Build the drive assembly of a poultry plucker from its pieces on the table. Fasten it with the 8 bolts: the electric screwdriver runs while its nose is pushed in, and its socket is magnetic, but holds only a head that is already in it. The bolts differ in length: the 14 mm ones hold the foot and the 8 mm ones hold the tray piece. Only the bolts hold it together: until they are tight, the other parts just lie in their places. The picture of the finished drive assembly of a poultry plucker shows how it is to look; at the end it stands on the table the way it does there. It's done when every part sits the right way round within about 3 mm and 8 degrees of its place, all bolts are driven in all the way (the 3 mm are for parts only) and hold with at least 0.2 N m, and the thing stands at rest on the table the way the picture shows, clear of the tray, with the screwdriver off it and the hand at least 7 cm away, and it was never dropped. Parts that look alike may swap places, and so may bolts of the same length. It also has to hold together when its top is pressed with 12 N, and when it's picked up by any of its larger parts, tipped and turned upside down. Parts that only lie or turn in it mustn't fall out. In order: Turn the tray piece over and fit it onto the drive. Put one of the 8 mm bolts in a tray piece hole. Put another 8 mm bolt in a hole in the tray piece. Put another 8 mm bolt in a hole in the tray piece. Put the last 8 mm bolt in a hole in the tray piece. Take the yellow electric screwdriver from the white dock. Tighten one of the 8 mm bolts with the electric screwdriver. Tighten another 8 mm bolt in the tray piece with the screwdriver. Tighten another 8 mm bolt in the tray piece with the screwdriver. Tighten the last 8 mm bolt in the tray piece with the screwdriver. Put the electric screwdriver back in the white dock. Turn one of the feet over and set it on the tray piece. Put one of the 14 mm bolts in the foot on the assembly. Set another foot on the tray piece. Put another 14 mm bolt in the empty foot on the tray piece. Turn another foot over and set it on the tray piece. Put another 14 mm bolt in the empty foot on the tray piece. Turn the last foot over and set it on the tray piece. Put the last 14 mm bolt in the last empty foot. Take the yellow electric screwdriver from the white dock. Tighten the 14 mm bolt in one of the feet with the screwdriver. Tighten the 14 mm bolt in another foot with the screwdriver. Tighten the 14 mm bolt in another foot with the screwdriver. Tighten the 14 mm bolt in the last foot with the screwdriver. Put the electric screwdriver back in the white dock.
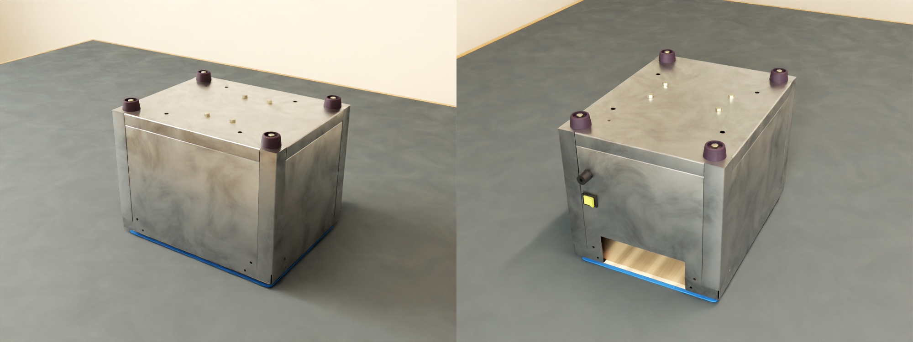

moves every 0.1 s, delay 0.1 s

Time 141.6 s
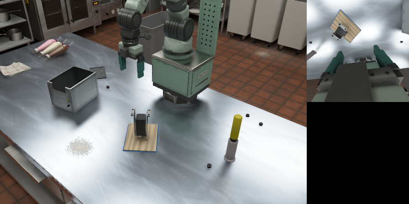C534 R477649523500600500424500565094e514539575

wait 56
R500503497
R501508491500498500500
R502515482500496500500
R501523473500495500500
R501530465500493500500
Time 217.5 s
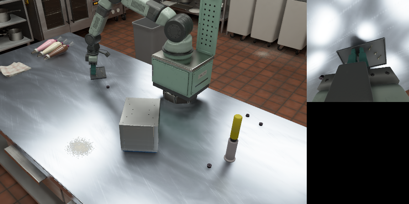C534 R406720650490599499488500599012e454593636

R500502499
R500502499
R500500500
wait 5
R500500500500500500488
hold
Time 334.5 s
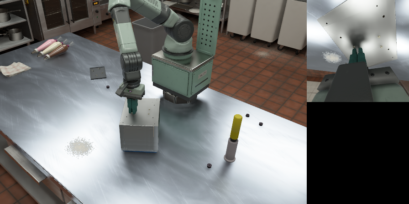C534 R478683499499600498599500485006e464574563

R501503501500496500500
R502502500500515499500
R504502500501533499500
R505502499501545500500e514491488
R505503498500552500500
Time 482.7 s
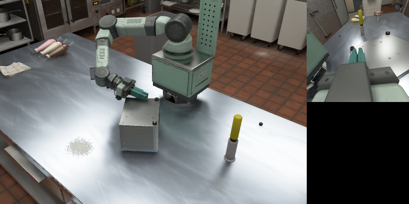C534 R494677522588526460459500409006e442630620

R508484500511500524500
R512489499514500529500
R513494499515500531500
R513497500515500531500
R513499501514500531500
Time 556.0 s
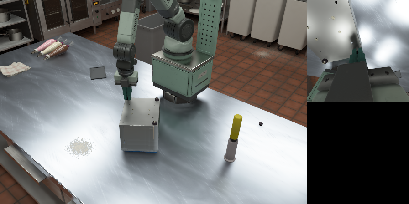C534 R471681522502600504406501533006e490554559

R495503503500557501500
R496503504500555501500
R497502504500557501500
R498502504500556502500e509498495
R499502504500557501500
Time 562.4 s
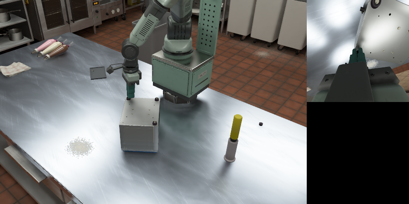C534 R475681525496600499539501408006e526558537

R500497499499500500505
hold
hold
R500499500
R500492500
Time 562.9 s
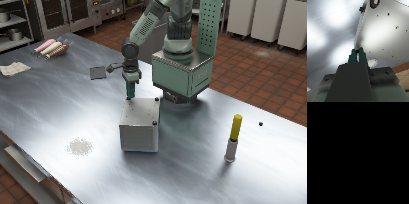C534 R475680525496600498539500408011e526557538

R501484499499498501500
R510476494499492501500e523490511
R520473489500484500505
R530482482501476499500
R535495479501470499503
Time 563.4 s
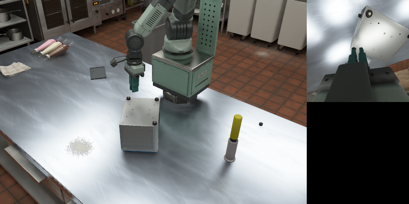C534 R482669521497600497558499418016e536552545

R539503478501467499500
R538506478501468499500
R539508477501467499500
R539508477501467499500
R540509476501467499500
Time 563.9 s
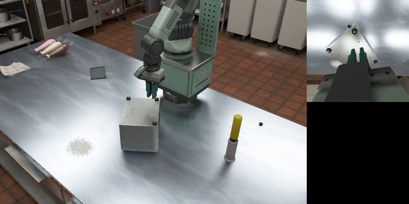C534 R503672509500600498594500467014e543552546

R539510476501468500504
R540511478501467500500
R539510480501467499500
R539510482501467499500
R540510485501467500500
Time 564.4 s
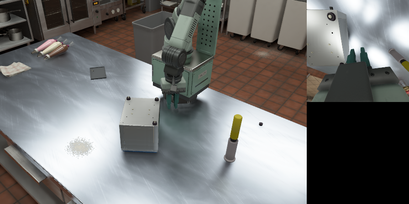C534 R525678498501600501596499527018e550556542

R541512488500466500500
R543513490500466500504
R543512493501466501500
R542511495501466501505
R542510498501467500500
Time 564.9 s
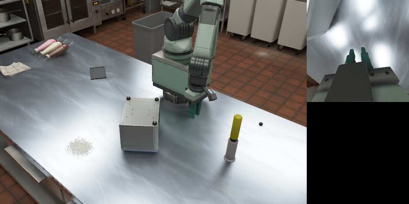C534 R545683493498600502566500575023e556559540

R544510502501467500500
R543511506500468501500
R544512508500467501500
R541512511500468501500
R540511513500469501503
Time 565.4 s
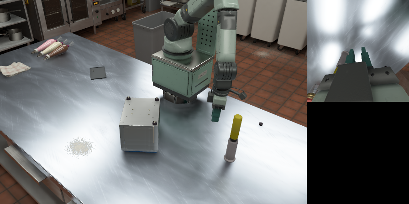C534 R571690497495600501504499600023e568564542

R540512515500470501500
R542514518500469501505
R541513519500470500500
R542513520500470500500
R539514519499471501500
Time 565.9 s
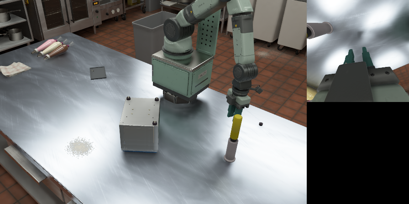C534 R590696505494600498455499589028e577567545

R540515521499470501500
R541514521499470500500
R543513521499470500503
R543512521499470500500
R540511521499471501504
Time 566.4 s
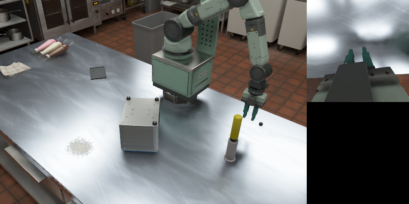C534 R612704517495600493414499552031e589573550

R538511519499472500500
R532511514500477500500
R521513509500485500500
R511513505500492500500
R504508502
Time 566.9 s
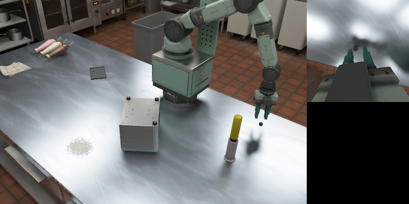C534 R629711525498600491401499512032e599581555

R501503501500499500500
hold
hold
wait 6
Re497499496
Re493499490
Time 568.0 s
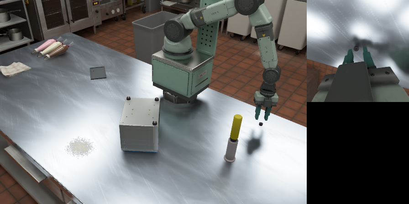C534 R629712525498600491401499511032e598582554

Re489500485
Re488500484
Re488501484
Re487502483
Re486503481
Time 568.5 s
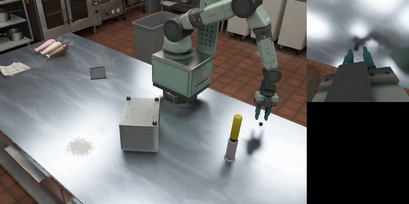C534 R629712525498600491401499511032e592582546

Re485504481
Re485505482
R501502500497500500500e497503495
R502504501493500500500
R503505503492500500500
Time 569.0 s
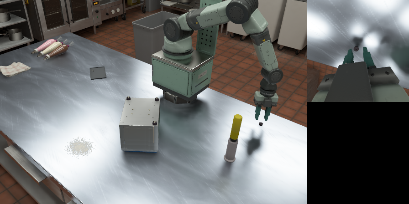C534 R629712525498599489401499512032e588584540

R502505502492500500500
R502504501492500500500
R502504502492500501500
R502503501493500501500e515503519
R502504501493500501500
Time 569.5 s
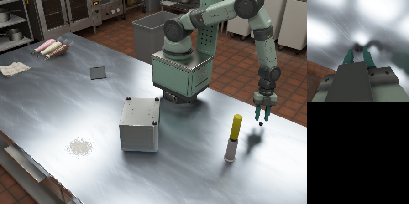C534 R630715526497596473401500511032e600584555

R501505501494501501500e512505515
R502505502495500501500
R502504501495500500500e510506512
R502505501496500500500
R500506500e504506502
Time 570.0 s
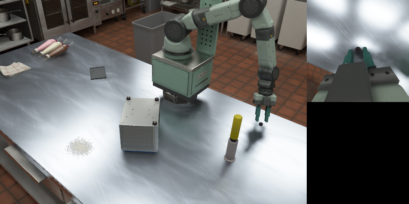C534 R631717527496593465401500512032e605586561

R500505500499500500500
R500504500
R500504501
R499503499
R500503500
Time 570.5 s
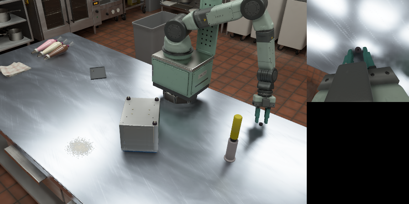C534 R631719527496593463401501512032e607589562

hold
R500502500e498502494
R500500500e500500500
hold
hold
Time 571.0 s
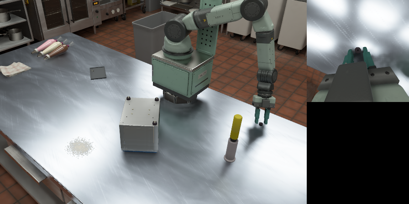C534 R631720527496593463401501512032e607589562

hold
hold
hold
R500500500500500500468
hold
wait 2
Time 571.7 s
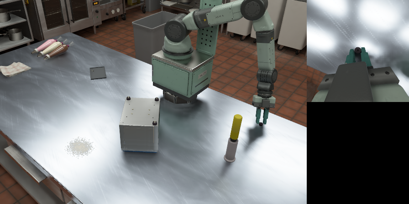C534 R631720527496593463401501512018e607589562

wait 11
R500499500
R500492500
R497485500501499500500
R488477498503497500500
R477473495506495500500
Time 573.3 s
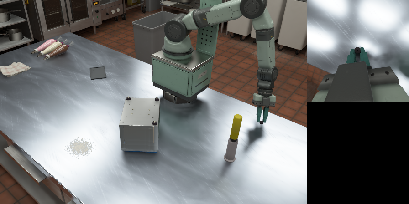C534 R630716527497593464401501511017e604583561

R465475493509492500500
R455480491512490500500
R452484490513490500500
R453486489513490500500
R453487488513489501500
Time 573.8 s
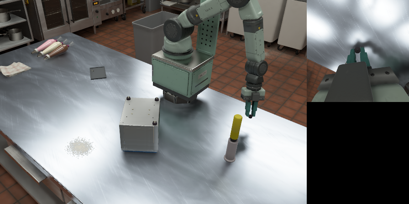C534 R612705523501598479400500497017e585571548

R452486488512489502500
R450485489513489502500
R452483491513489502500
R453483490513489503500
R453484488513489504500e439507489
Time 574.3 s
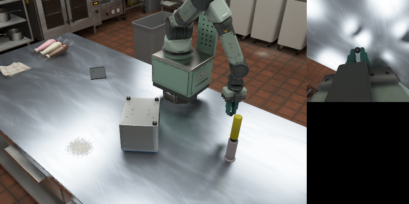C534 R586696517500600501403500477017e546568529

R453484486513489504500
R453483486512489505500
R451483487512489505500
R452484487512489506500
R453484488511489506500e478506500
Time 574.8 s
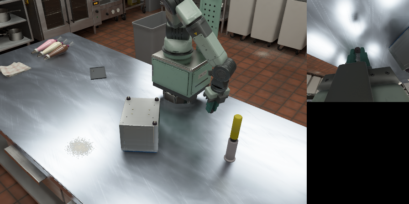C534 R561687510490597523409501458017e520571526

R453484488511488507500
R452484488511488508500
R450483487511489508500
R449482486511489509500
R451482486510488509500
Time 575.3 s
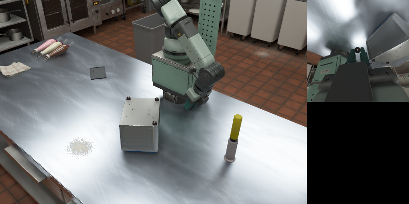C534 R533677502470587539421501438017e510574526

R451482487509488509500e493505499
R448483486509488510500
R449485487509488511500
R451486487509488511500
R451485487508488511500
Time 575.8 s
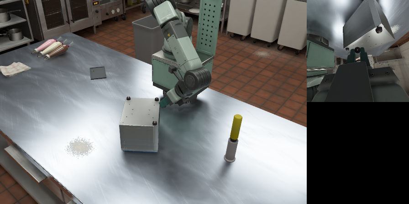C534 R506668495447572544436501423017e507576525

R448485486508488512500
R450488485507488512500
R453495485506488512500e494510495
R464512488505490510500
R475529492503493507500
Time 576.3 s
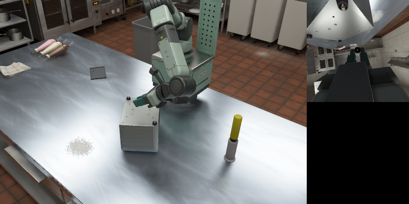C534 R482663488427555540452501412017e505579524

R488535495501496504500
R498532498
R501522500
R501514500
R500508499
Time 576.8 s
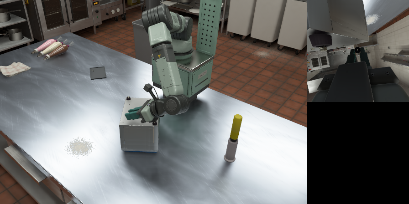C534 R475677485421549537458500409017e504590518

R500505500
R500503500
R500502500
R500501500
R500501500500500500514
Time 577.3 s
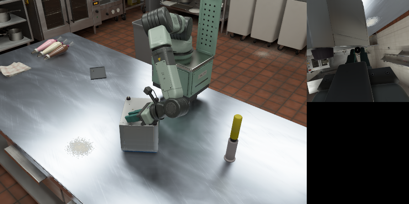C534 R475680485421549537458500409017e505592517

R500501500500500499509
hold
hold
hold
hold
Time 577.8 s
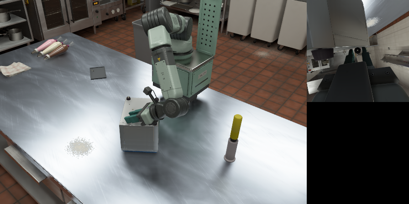C534 R475680485421549537458500409026e504592517

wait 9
R500500500498499497500
R500500500495499491500
R499500500492500482500e475479521
R500501500488501473500
R499500500484500467500
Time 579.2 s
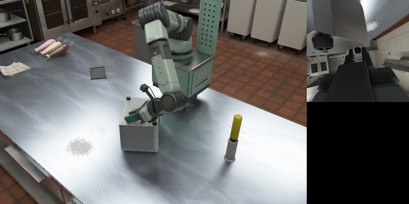C534 R475680485429562533458500409026e499587522

R500499500483500465500
R500499500484500464500e450485551
R500500499484500465500
R499500500483500464500
R500499500483500465500e445523554
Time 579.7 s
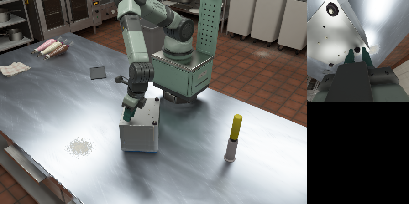C534 R475680485486599507458501409026e470578551

R499499500483501464500
R501500500483500464500
R502500499483500465500
R501500500483500464500
R501500500483500464500
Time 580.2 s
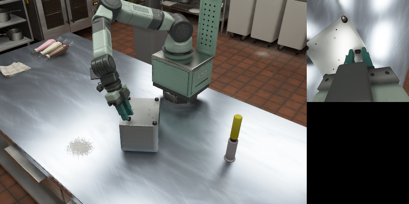C534 R476679485548585478458500409026e445604576

R500500500483500464500e483587531
R500500500484500465500
R500501501485500467500
R500502501487500473500
R502504500492500483500
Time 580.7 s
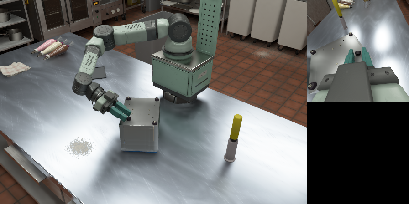C534 R475679485586533461458500409026e442644586

R502504500496500492500
hold
R501501500500500499473
R501500500
hold
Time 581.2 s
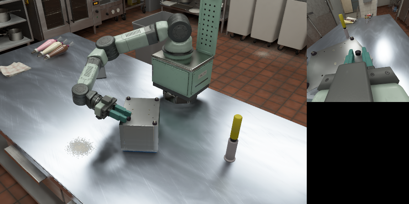C534 R475680485589521459458500409026e443649586

hold
hold
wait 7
R500494500500500501500
R500487500502500504500
R498484498506500513500
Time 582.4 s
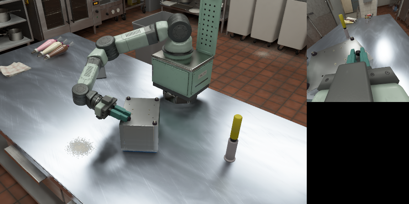C534 R476678485589522459458500409016e442646586

R498486497511501522500
R498491496514501529500
R497498496516501532500
R496501497516501533500e512426476
R496501498517501534500
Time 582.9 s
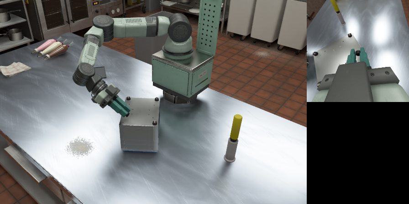C534 R475674483567567469457501410016e443610579

R497502498517501534500
R497502497517501534500
R497503497517501534500e544451452
R496504497517501533500
R496506497517501533500
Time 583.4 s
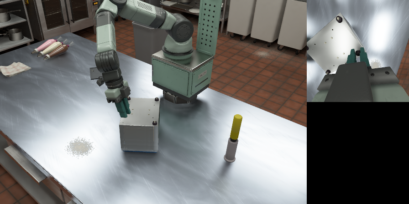C534 R473675482519598491455501411016e459584562

R496507497517501532500
R497511498512501523500
R499514498507501513500
R499514500
R500509500
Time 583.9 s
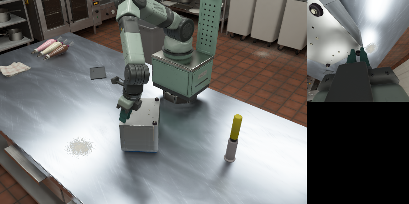C534 R471680481473595514453500412016e478579540

R500505500
R500503500
R500502500
R500502500
hold
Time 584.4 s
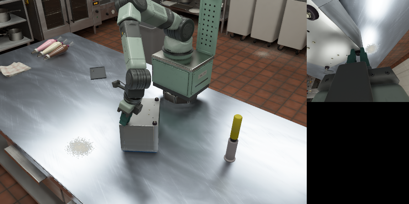C534 R471682481472595515453500412016e478581539

hold
hold
hold
hold
hold
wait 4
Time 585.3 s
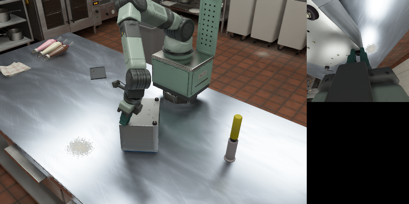C534 R471682481472595515453500412016e478581538

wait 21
R500502500500500500515
R500502500500500500509
hold
hold
R501498501
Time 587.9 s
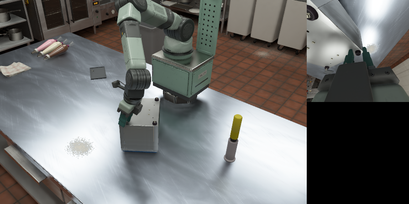C534 R471682481472595515453501412025e478581538

R501489500
R499479505499502500500e498487512
R495471514498507498500
R490475526498514496500
R486486536497520495503
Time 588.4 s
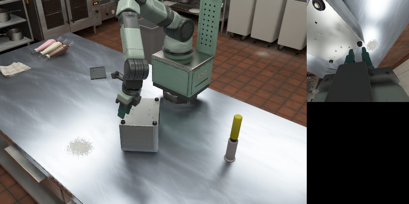C534 R469672487476596516444500417025e477573547

R483499542496523495500
R481507545495525495500
R482510545495524495494
R482510546494524496500e488490537
R483510544494524496500
